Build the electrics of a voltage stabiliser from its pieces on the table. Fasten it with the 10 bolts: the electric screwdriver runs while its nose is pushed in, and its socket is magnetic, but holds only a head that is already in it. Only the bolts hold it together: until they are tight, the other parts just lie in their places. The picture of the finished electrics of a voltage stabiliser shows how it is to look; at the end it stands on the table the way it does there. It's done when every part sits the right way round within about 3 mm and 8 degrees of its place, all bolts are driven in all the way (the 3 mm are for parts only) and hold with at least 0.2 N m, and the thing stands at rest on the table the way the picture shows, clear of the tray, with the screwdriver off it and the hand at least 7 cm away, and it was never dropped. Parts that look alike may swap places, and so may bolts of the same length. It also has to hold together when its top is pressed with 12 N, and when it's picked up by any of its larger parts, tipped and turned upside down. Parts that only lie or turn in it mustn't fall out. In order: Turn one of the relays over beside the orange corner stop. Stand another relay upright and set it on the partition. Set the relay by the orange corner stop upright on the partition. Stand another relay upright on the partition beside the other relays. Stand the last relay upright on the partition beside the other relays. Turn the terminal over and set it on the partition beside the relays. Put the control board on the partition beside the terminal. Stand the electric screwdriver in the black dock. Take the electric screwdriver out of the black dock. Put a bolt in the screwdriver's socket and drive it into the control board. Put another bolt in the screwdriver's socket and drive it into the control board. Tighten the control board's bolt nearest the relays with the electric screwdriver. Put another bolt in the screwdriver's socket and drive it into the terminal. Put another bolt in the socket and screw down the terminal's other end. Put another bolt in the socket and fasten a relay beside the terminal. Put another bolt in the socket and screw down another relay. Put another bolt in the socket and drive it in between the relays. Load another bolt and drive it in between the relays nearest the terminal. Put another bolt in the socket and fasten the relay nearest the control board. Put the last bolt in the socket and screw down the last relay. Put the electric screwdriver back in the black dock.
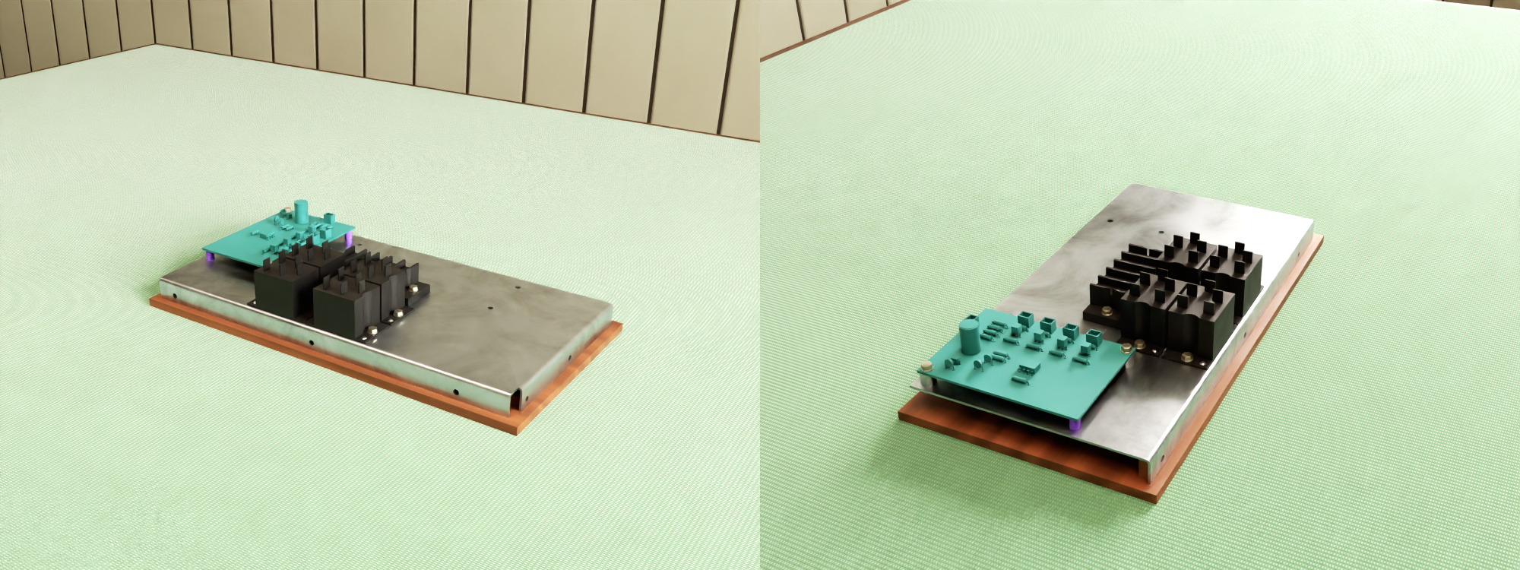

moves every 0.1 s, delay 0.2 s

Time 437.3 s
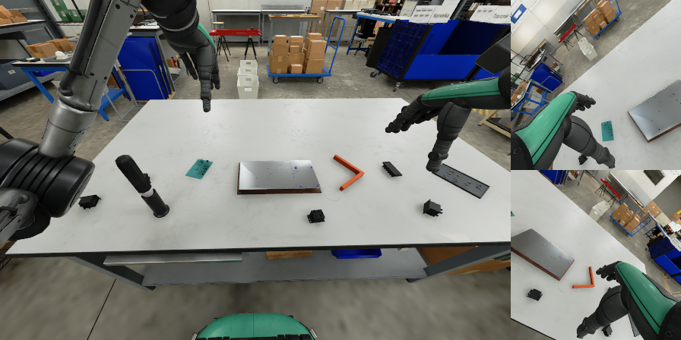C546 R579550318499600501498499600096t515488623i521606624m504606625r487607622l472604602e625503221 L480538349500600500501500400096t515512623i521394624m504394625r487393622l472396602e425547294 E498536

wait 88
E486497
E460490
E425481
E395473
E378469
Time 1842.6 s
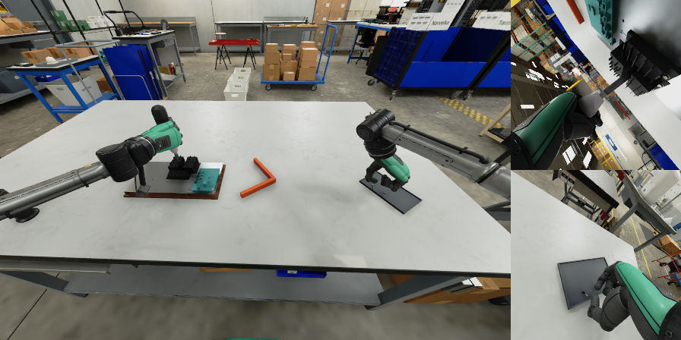C543 R599601342496600503594505466003t517534606i518560608m506544574r490540566l479539559e610548271 L432571374453513587412487454000t515438616i521453618m503471613r491464573l477464570e383549255 E502529

L501505500
hold
hold
L500504499
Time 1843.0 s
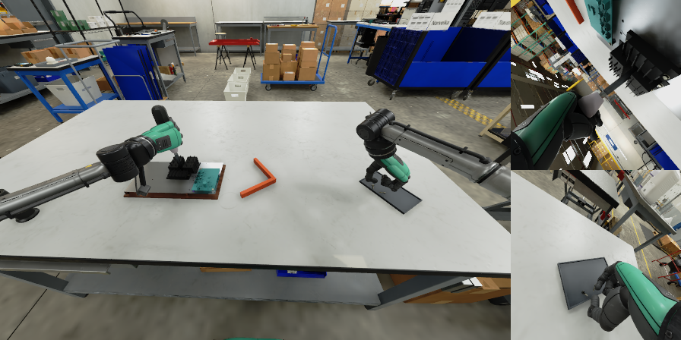C543 R599601342496600503594505466003t517534606i518560608m506544574r490540566l479539559e610548271 L432571374453512587412487454000t515438616i521453618m503471613r491464573l477464570e383549255 E502529

hold
hold
L501505500
hold
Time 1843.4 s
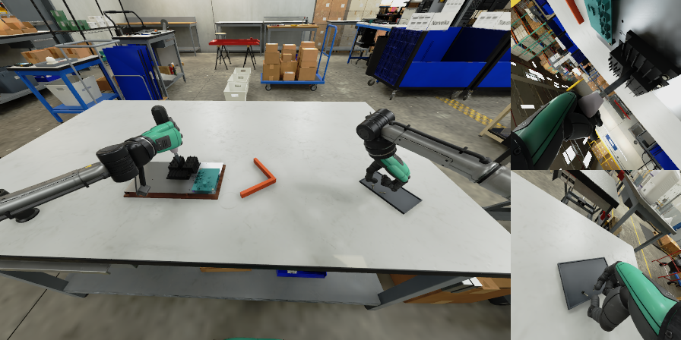C543 R599601342496600503594505466003t517534606i518560608m506544574r490540566l479539559e610548271 L432571374453513587412487454000t515438616i521453618m503471613r491464573l477464570e383549255 E502529

hold
hold
hold
L500504499
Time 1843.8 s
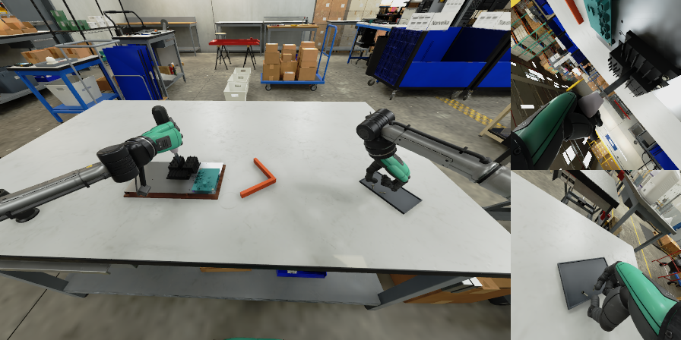C543 R599601342496600503594505466003t517534606i518560608m506544574r490540566l479539559e610548271 L432571374453513587412487454000t515438616i521453618m503471613r491464573l477464570e383550255 E502529

L500505499
hold
hold
hold
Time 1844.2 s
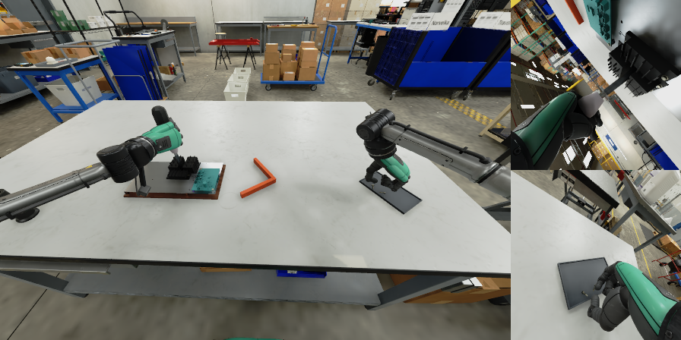C543 R599601342496600503594505466003t517534606i518560608m506544574r490540566l479539559e610548271 L432571374453513587412487454000t515438616i521453618m503471613r491464573l477464570e383550255 E502529

hold
hold
L501505499
hold
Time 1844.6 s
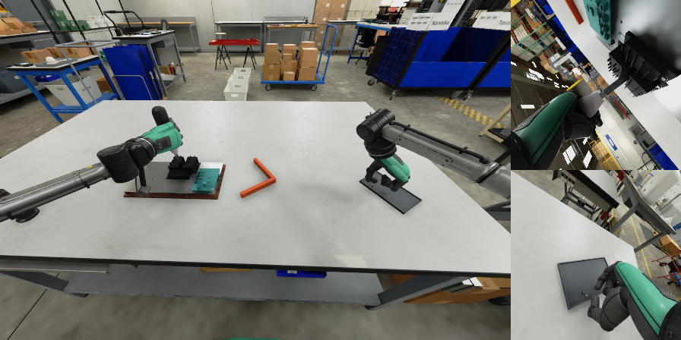C543 R599601342496600503594505466003t517534606i518560608m506544574r490540566l479539559e610548271 L432571374453513587412487454000t515438616i521453618m503471613r491464573l477464570e383550255 E502529

hold
hold
L501505500
L501505500r500497492
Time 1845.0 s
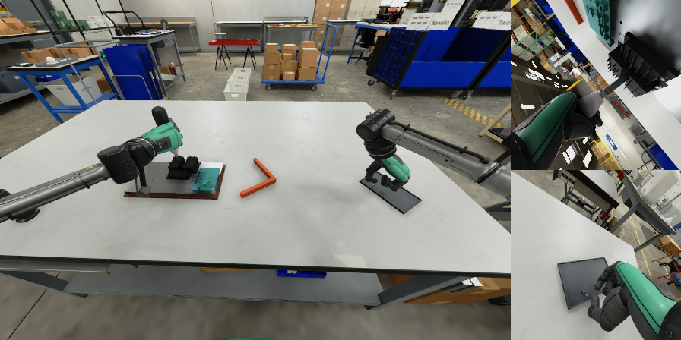C543 R599601342496600503594505466003t517534606i518560608m506544574r490540566l479539559e610548271 L432572374452512587412487454000t515438616i521453618m503471613r491464573l477465570e383550255 E502529

hold
hold
hold
hold
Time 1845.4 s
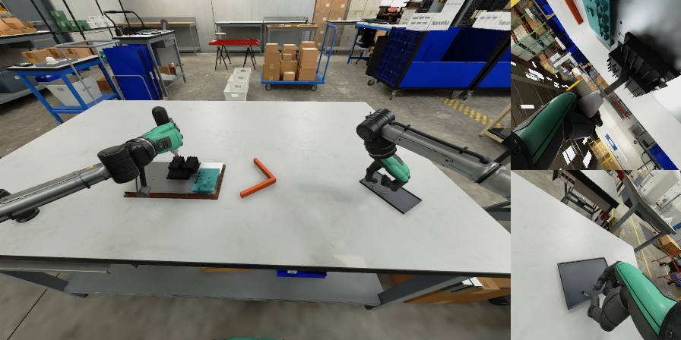C543 R599601342496600503594505466003t517534606i518560608m506544574r490540566l479539559e610548271 L432572374453513587412487454000t515438616i521453618m503471613r491464573l477464570e383550255 E502529

hold
hold
hold
Le513551488
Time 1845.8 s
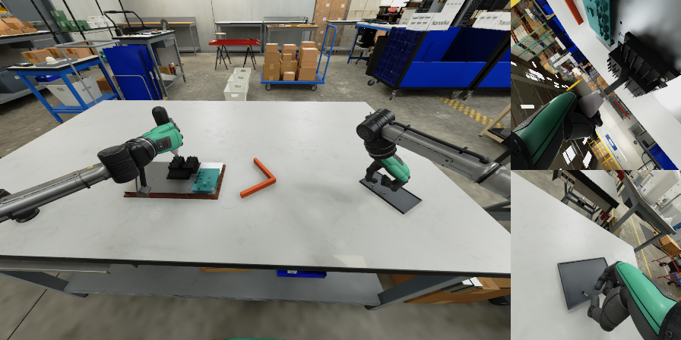C543 R599601342496600503594505466003t517534606i518560608m506544574r490540566l479539559e610548271 L432572374453513587412487454000t515438616i521453618m503471613r491464573l477464570e383550255 E502529

hold
Lt511487492
hold
hold
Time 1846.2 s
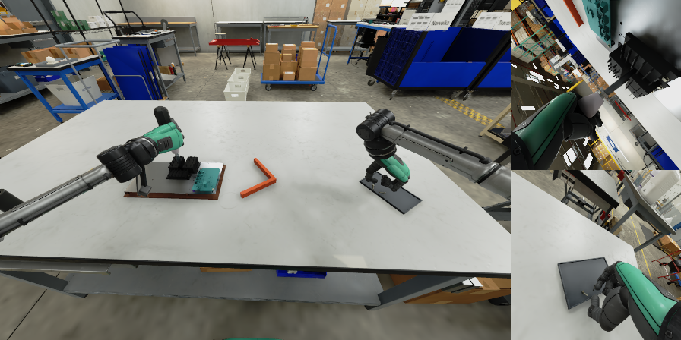C543 R599601342496600503594505466003t517534606i518560608m506544574r490540566l479539559e610548271 L432572374453513588412486455000t515438616i521454618m503471613r491464573l477464570e385559254 E502529

hold
hold
hold
hold
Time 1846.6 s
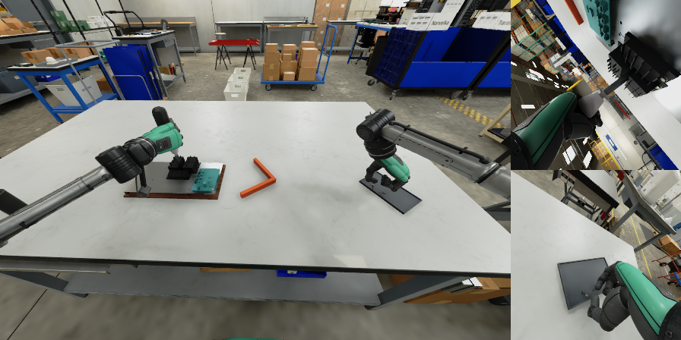C543 R599601342496600503594505466003t517534606i518560608m506544574r490540566l479539559e610548271 L432572374453513587412487454000t515438616i521454618m503471613r491464573l477464570e386562253 E502529

hold
hold
hold
hold
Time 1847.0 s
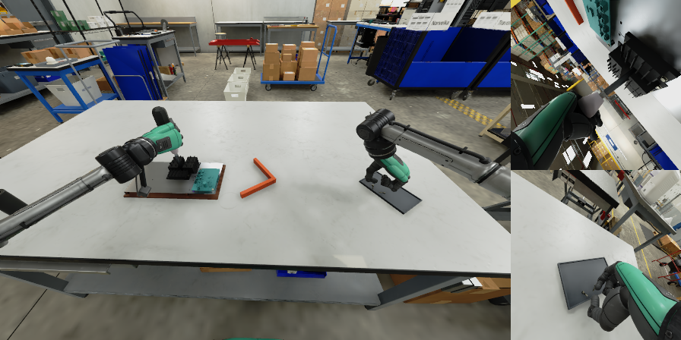C543 R599601342496600503594505466003t517534606i518560608m506544574r490540566l479539559e610548271 L432572374453513587412487454000t515438616i521454618m503471613r491464573l477464570e386562253 E502529

hold
hold
hold
hold
hold
hold
hold
hold
hold
hold
hold
hold
hold
hold
hold
hold
hold
hold
hold
hold
hold
hold
Lm500501499
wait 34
Rt501499500i500501500
R500502501500496500500 L500503500
R501505502500489500500 L500500500
R501507503500485500500 L500497500
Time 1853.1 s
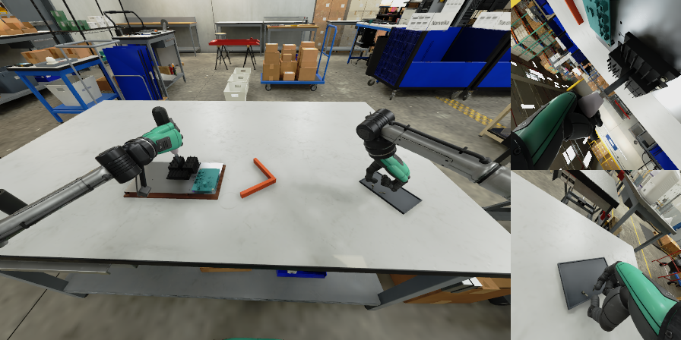C543 R599601342496600503594505466003t517534606i518560608m506544574r490540566l479539559e610548271 L432572374453513587412487454000t515438616i521453618m504471613r491464573l477464570e386562253 E502529

R501507503500485500500 L500494499t512487491
R501507502500486500500 L501487499
R501507501500486500500 L501476499
R500507500500490500500 L501468499m499502499
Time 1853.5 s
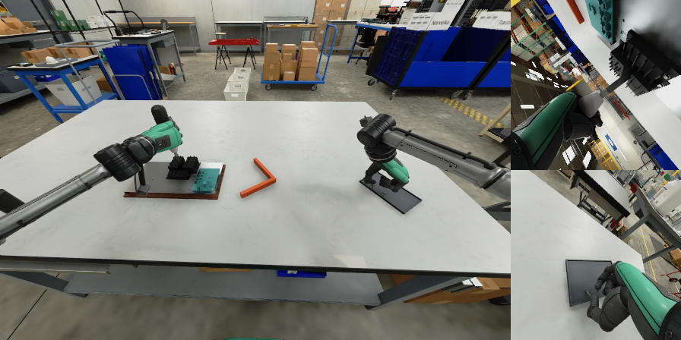C543 R600603343495600502599505483004t518533606i518561608m506544574r490540566l479539559e612548268 L432571374453513587412486454000t515438616i521453618m504471613r491464573l477464570e386561253 E502529

R500508500 L500469499t511487492
R500506500 L500468500499499499500
L500465500499499498500m500502498
L505459499499498497500
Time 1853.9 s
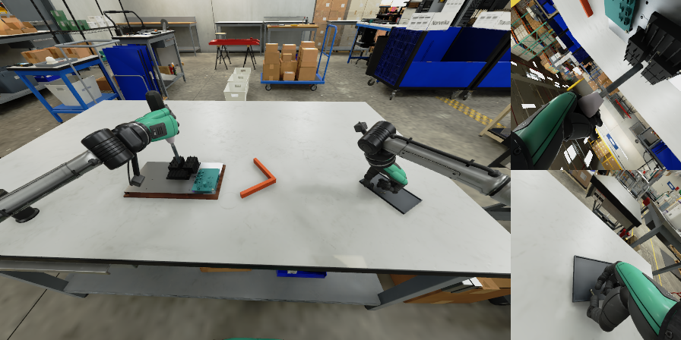C543 R600606343495600500600505497004t518533606i518561608m506544574r490540566l479539559e613549267 L432560374452512587412487454000t515438616i521453618m503471613r491464573l477464570e385557254 E502529

L510454497499497496500
L524461493499496495500
L539475489499495494500e519505528
L549489486499494494500
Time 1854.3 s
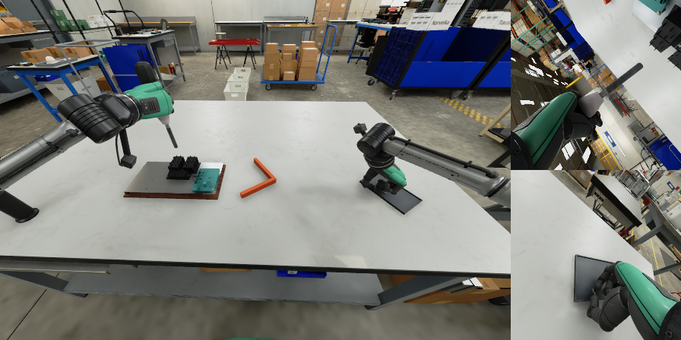C543 R600607343495600501600505497004t518533606i518561608m506544574r490540566l479539559e614549266 L434544374450514586413489452000t515438616i521453618m504471613r491464573l477464570e386553259 E502529

L552494486500494494500
L552498484500494494500
L553498483500495494500
L553498483500494494500
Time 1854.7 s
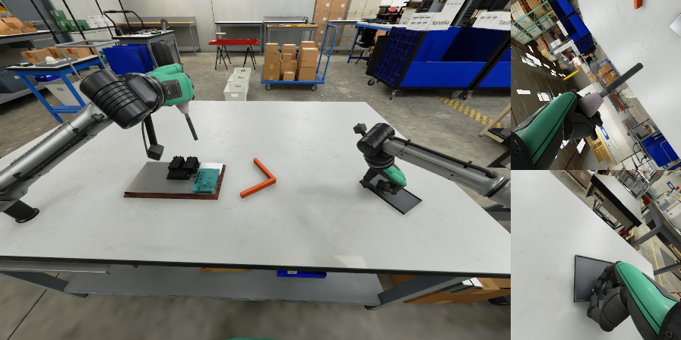C543 R600607343495600501600505497004t518533606i518561608m506544574r490540566l479539559e613549266 L452538368445519582417496445000t515438616i521453618m504471613r491464573l477464570e396558271 E502529

L553499484500494493500m499502498
L553499485501494493500
R500500500 L553499485501495494500
L553498484501495495500t512487491e549498520
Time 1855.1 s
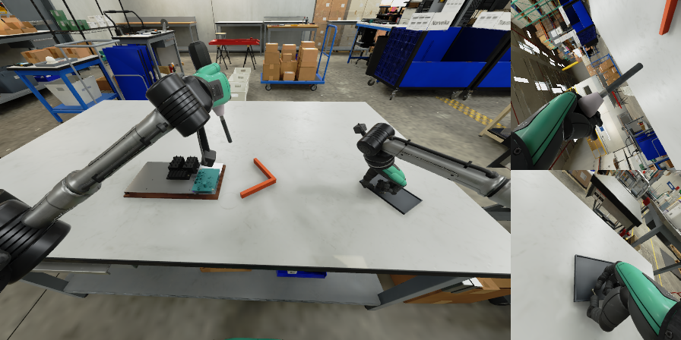C543 R600607343495600501600505497004t518533606i518561608m506544574r490540566l479539559e613549266 L474537361441523577421504438000t515438616i521453618m504471613r491464573l477464570e414563283 E502529

L553498484501495495500
L551498485501495495500
L548498486501496495500
L542499487501497496500
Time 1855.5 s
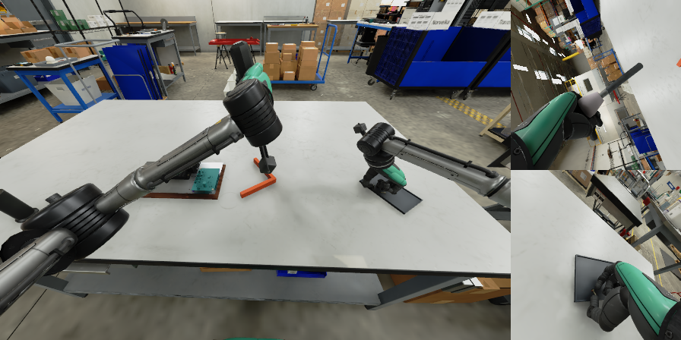C543 R600607343495600501600505497004t518533606i518561608m506544574r490540566l479539559e613549266 L493537356437526573426510433000t515438616i521453618m503471613r491464573l477464570e435562291 E502529

L535499489501497496500
L529499491501498497500
L524499493501499498500e520490501
L515499495
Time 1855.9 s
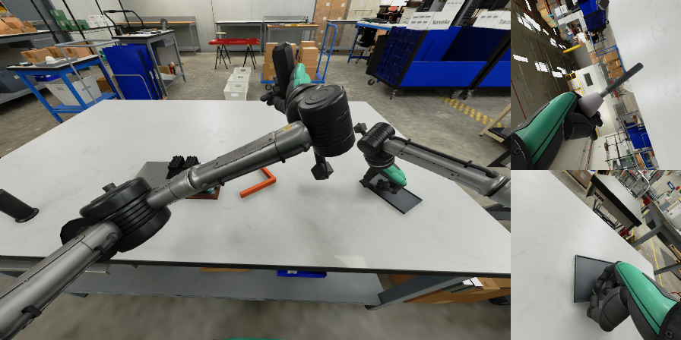C543 R600607343495600501600505497004t518533606i518561608m506544574r490540566l479539559e613549266 L514537350434529570432516429000t515438616i521453618m503471613r491464573l477464570e453561293 E502529

hold
L500499499499500499500
hold
hold
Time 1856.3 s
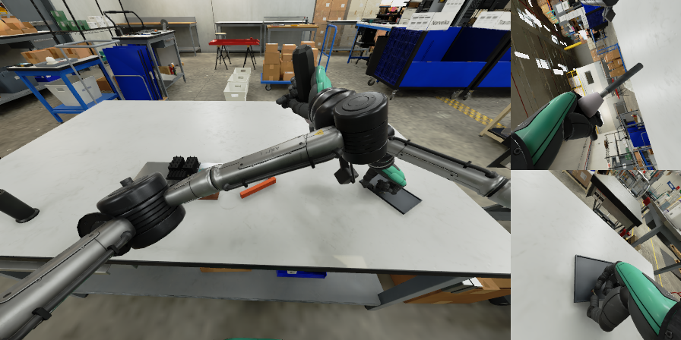C543 R600607343495600501600505497004t518533606i518561608m506544574r490540566l479539559e613549266 L520537348434528569433518428000t515438616i521453618m503471613r491464573l477464570e458558293 E502529

Lt511487492
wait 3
R500500499
R500501499
Lm500502499
R500502500t499503501i500497500
Rt499505501i500495500
R500501499i501495500 Lm499502498
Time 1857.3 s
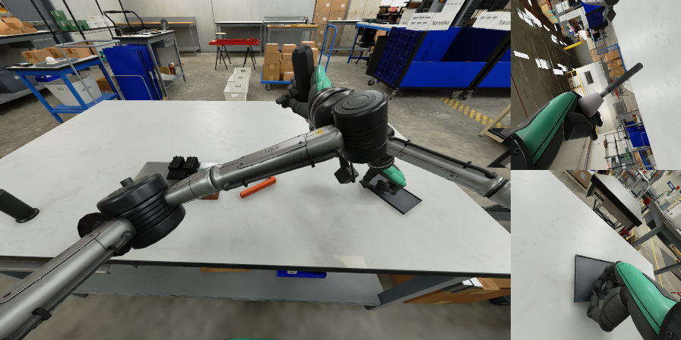C543 R600608343495600501600505497004t518533606i518561608m506544574r490540566l479539559e613550266 L520537348434529569433518428000t515438616i521453618m504471613r491464573l477464570e459558293 E502529

Ri501494499
Ri500494499
Ri500495499
Rt500501500i500497500
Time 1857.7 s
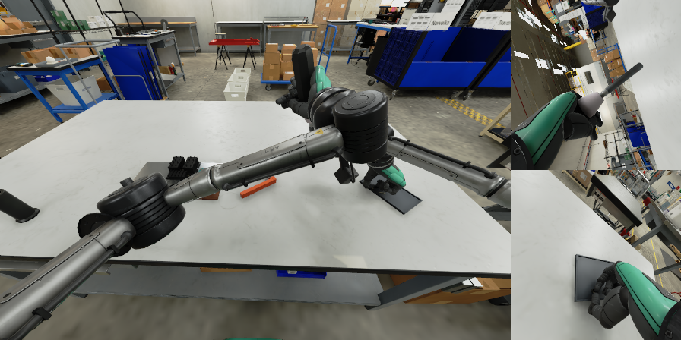C543 R600608343495600501600505497000t517538606i519556608m506544574r490540566l479539559e613550267 L520537348434529569433518428000t515438616i521453618m504471613r491464573l477464570e459558293 E502529

Rt500503500
Rt500504500i500499500
hold
Rt501500499i501497498r500500499
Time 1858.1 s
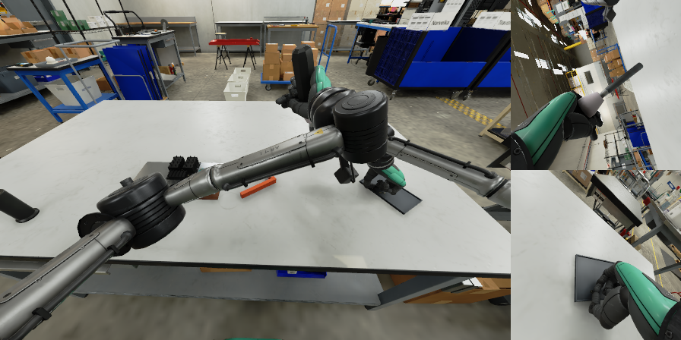C543 R600608343495600501600505497000t517539606i519552608m506544574r490540566l479539559e613550267 L520537348434529569433518428000t515438616i521453618m503471613r491464573l477464570e459558293 E502529

Rt501500499m500500497r500500497l500500498
Rt501501499i501496498
Rm500500497r500500497l501500497e494529495
Rm500500497r500501498
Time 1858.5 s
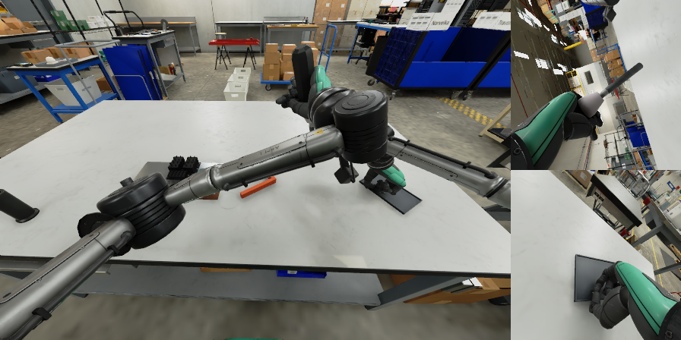C543 R600608343495600501600505497000t517540606i519552608m506544574r490540565l479539559e613550266 L520537348434529569433518428000t515438616i521453618m503471613r491464573l477464570e459558293 E502529

Rm500500497r500501498l500501498
Rr500501498l500501498
R500500500t500501500
R500498500i500498499
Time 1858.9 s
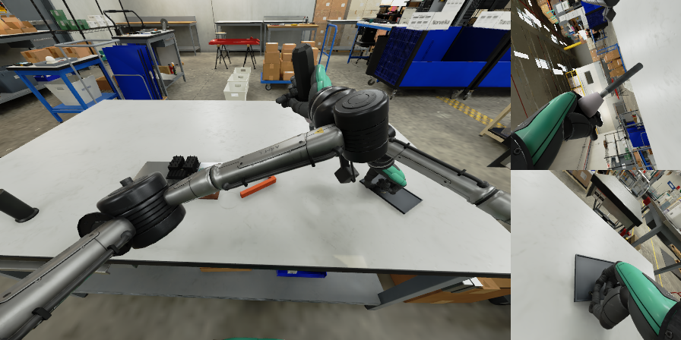C543 R600607343495600501600505497000t518540605i520551608m506544570r490541562l479540556e612557265 L520537348434529569433518428000t515438616i521453618m503471613r491464573l477464570e459558293 E502529

R500496500r500500501l500500501
R499494500m500500501
R499494500l500499501
hold
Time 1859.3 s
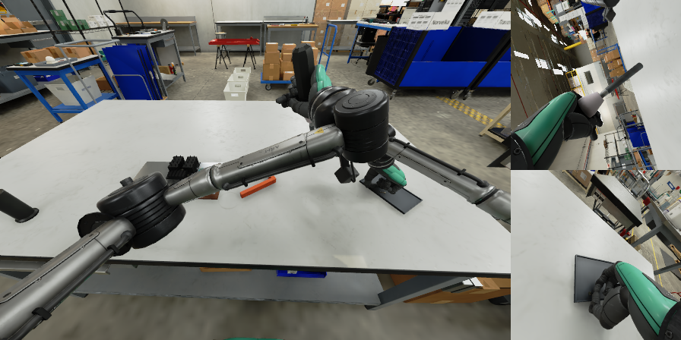C543 R600607343495600501600505497000t517540606i519551608m506544568r490541560l479541555e612556265 L520537348434529569433518428000t515438616i521453618m503471613r491464573l477464570e459558293 E502529

Rt500501500m500500501r500500501
R500499499
Rm500500501l500500501
hold
hold
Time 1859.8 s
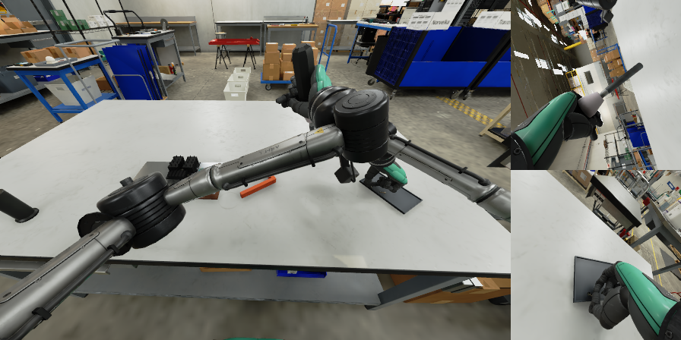C543 R599606343495600501600505497000t517539606i519551608m506544569r490541562l479540556e612556265 L520537348434529569433518428000t515438616i521453618m503471613r491464573l477464570e459558293 E502529

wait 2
R500495498t500499500i500501500m500500501r500500501
R500490496t500497500i499506500m500500502r500500502l501500502
R500488496t500495501i499509500m500500502l501499502
R500489496t500495500m500500502r500500502l500500502
R500492497m500500502
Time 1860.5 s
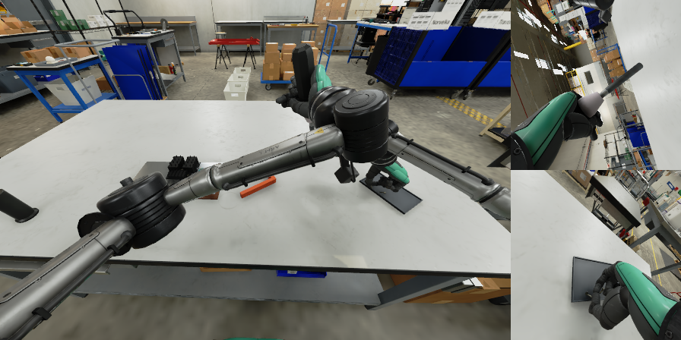C543 R599604342495600501600505497000t517538606i519553608m506544571r490541563l479540557e612555265 L520537348434529569433518428000t515438616i521453618m503471613r491464573l477464570e459558293 E502529

Rm500500502r500499501l500500501
R500499500r500499501
hold
hold
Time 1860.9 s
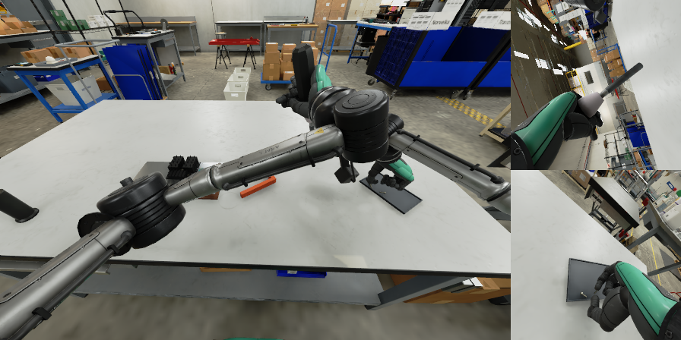C543 R600601342495600501600505497004t517533606i518560608m506543573r490541565l479539559e613555264 L520537348434529569433518428000t515438616i521453618m503471613r491464573l477464570e459558293 E502529

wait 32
Ri500499500
R499502501501498499500t501501500
R498507504501496498500
R498511506500496498500t500501500
R498512505500496499500
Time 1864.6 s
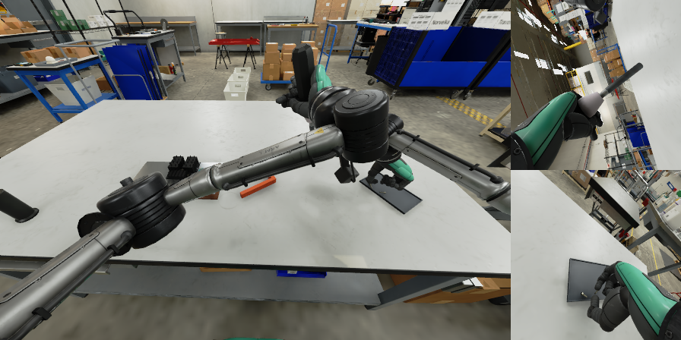C543 R599601342496600501600504498003t517533606i518560608m506543574r490540566l479539560e613555264 L520537348434529569433518428000t515438616i521453618m503471613r491464573l477464570e459558293 E502529

R498510503500497499500
R499507500
R499504499
hold
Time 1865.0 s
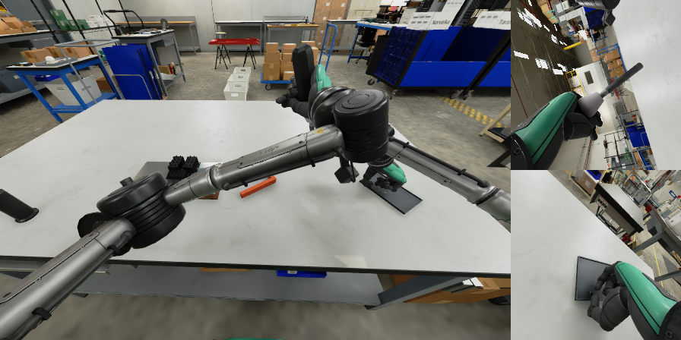C543 R599606344498600501600502504002t517534606i518560608m506543574r490540566l479539560e612556265 L520537348434529569433518428000t515438616i521453618m503471613r491464573l477464570e459558293 E502529

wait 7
R500500499
R500501499t500499501
R500502499
Rt500503501i500495500
Lm500503497
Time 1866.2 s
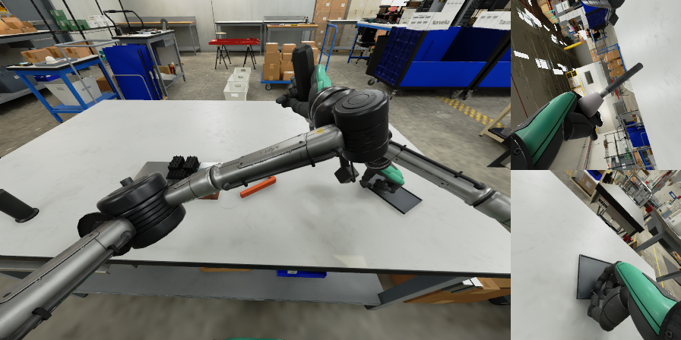C543 R599607344498600501600502504002t518535606i518560608m506543574r490540566l479539560e612557265 L520537348434529569433518428000t515438616i521453618m503471613r491464573l477464570e459558293 E502529

Rt500503501i501495500
Rt500502500i501495499
Lm499502498
Rt500502501
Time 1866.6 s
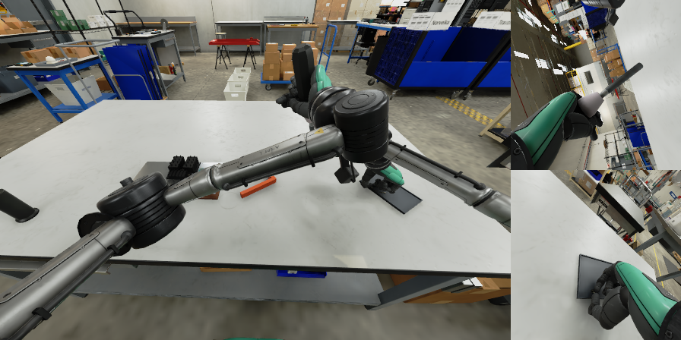C543 R599607344498600501600502504000t517537606i519555608m506543574r490540566l479539560e612557265 L520537348434529569433518428000t515438616i521453618m504472612r491464573l477464570e459558293 E502529

Rt500502501
Rt500503501i500499500
Rt500503501
R501501499t500501501
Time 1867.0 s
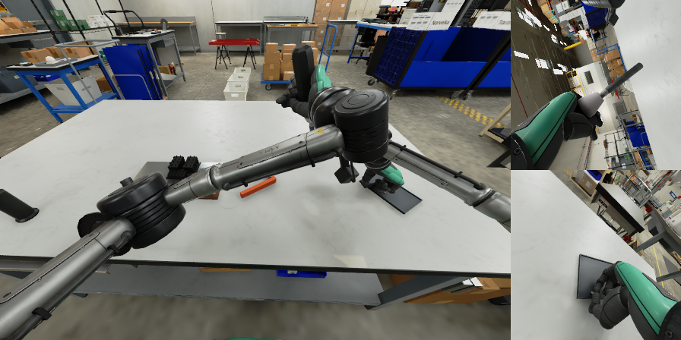C543 R598607344498600501600502504000t517539606i519552608m506543574r490540566l479539560e612557265 L520537348434529569433518428000t515438616i521453618m503471612r491464573l477464570e459558293 E502529

Rt500501499i500497498m500500499r500500499l500500499 Lm500502499
Rm500500497r500500497l500500497e492522496
Ri501496498
R500501499m500500497r500500497l501500497 Lt512487491m499502498
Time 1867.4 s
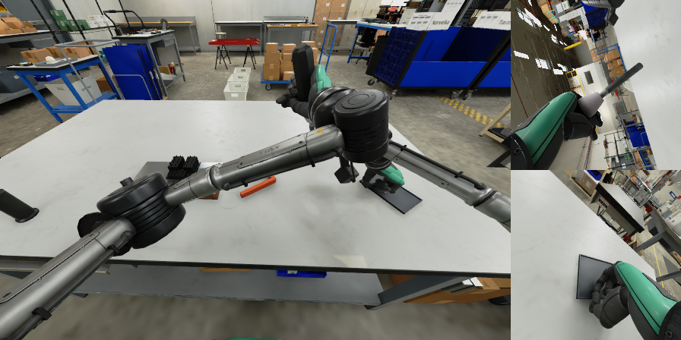C543 R599607344498600501600502504000t517540606i519552608m506543573r490540565l479539559e612557265 L520537348434529569433518428000t515438616i521453618m504471613r491464573l477464570e459558293 E502529

Rm500500497r500501498l501501498
R500499500i500498499
R500497500l500501499
R500495500
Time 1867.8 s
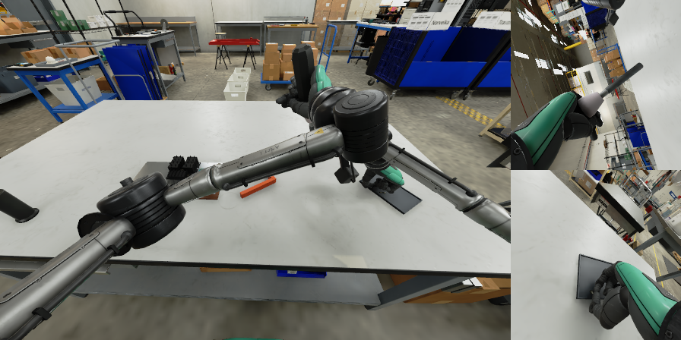C543 R599607344498600501600502504000t517540605i520551608m507544569r490541562l479540556e610562264 L520537348434529569433518428000t515438616i521453618m503471613r491464573l477464570e459558293 E502529

R499493499m500500501l500500501
R500494499
Rt500501500
Rr500500501
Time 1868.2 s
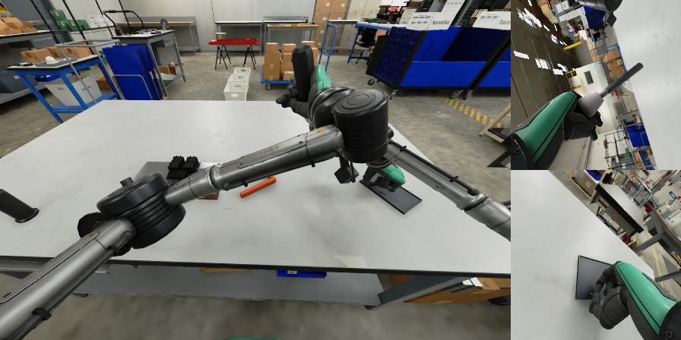C543 R598606344498600501600502504000t517540606i519551608m507544569r490541561l479540555e610562264 L520537348434529569433518428000t515438616i521453618m503471613r491464573l477464570e459558293 E502529

hold
Rm500500501
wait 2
Lt511487492
R499499499i500499499
R500495498t501500500i500501500m500500501r500500501l500499501
R500490496t500497500i499505500m500500502r500500502l500500502
R500487495t500495501i499507500r500499503l500500502
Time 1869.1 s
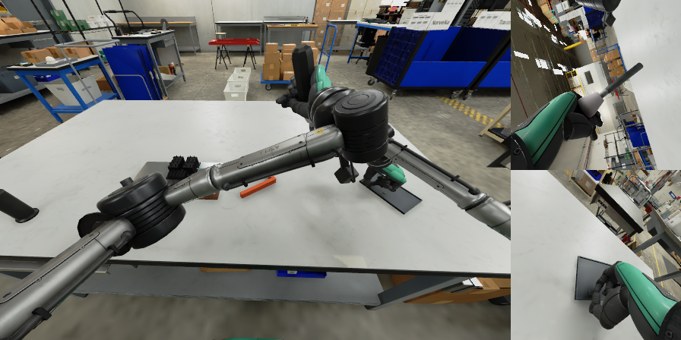C543 R598605344498600501600502504000t517539606i519551608m507543570r490541562l479540556e610562264 L520537348434529569433518428000t515438616i521453618m503471613r491464573l477464570e459558293 E502529

R499488496i499507500m499500502r499500502l500500502
R500492497t500497500m499500502r500500502
Rm500500502r500500501
hold
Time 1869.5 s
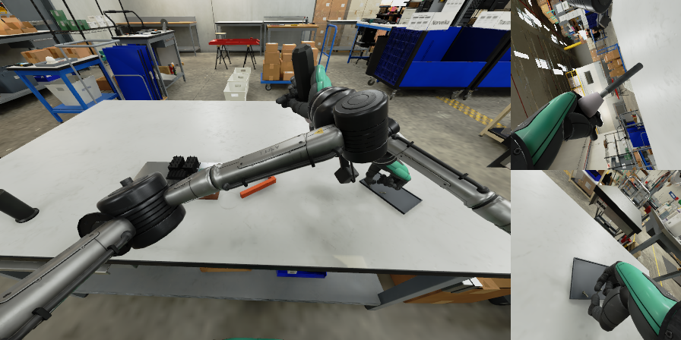C543 R598602342498600501600502504000t517536606i518557608m507543572r490540565l479540558e611561264 L520537348434529569433518428000t515438616i521453618m503471613r491464573l477464570e459558293 E502529

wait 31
Lm500501499
hold
hold
hold
hold
R499500500500502500500t500499500
R498504502500509500500e494499507
R498507503500514500500e493493512
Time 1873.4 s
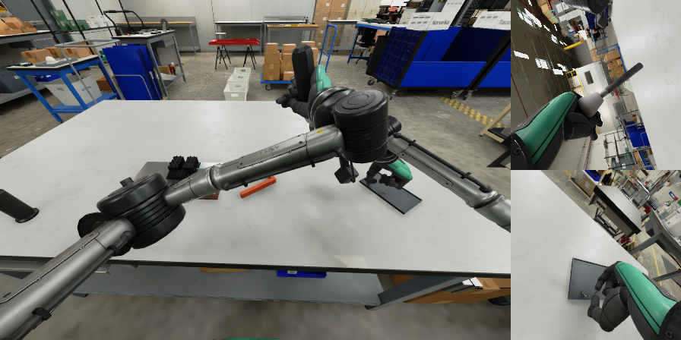C543 R599600342498600501600502504003t517534606i518560608m507543574r490540566l479540559e611561264 L520537348434529569433518428000t515438616i521453618m504471613r491464573l477464570e459558293 E502529

R498507503500516500500e494487514
R499506502500517500500e494484514 Lt512487491
R499506502500517500500e493486514
R500507502500515500500e492491511
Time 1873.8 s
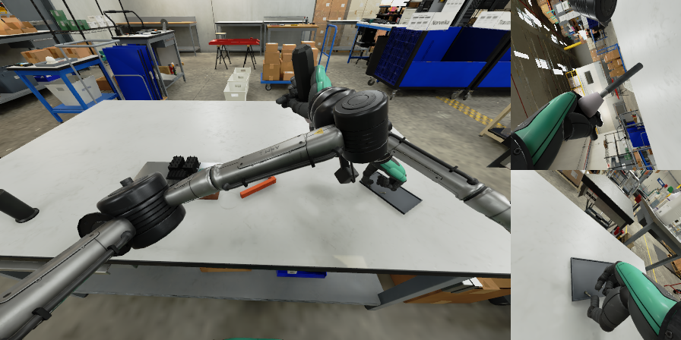C543 R598603343498600501599502490003t517533606i518560608m507543574r490540566l479540559e609558268 L520537348434529569433518428000t515438616i521453618m504471613r491464573l477464570e459558293 E502529

R500508502 L500499499
R499506501
R500504499500500500500
hold
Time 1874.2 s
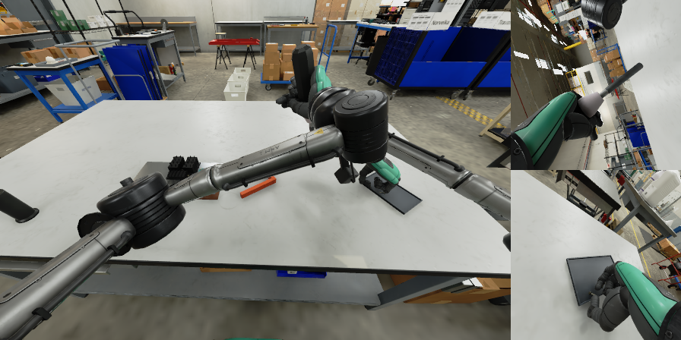C543 R598606344498600501595502468004t517533606i518560608m507543574r490540566l479540559e606554272 L520537348434529569433518428000t515438616i521453618m504471613r491464573l477464570e459558293 E502529

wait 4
Rt501500501
hold
hold
hold
R499500500
R499501499
hold
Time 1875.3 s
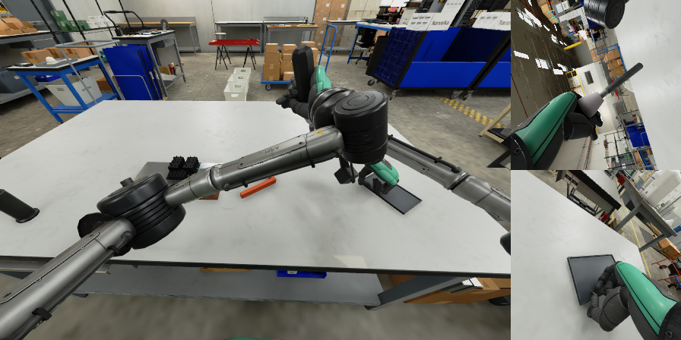C543 R598607344498600501595502468003t518534606i518560608m507543574r490540566l479540559e606555273 L520537348434529569433518428000t515438616i521453618m504471613r491464573l477464570e459558293 E502529

Rt500504501i501495500
hold
Rt500503500i501495500
Rt499502500i500495499
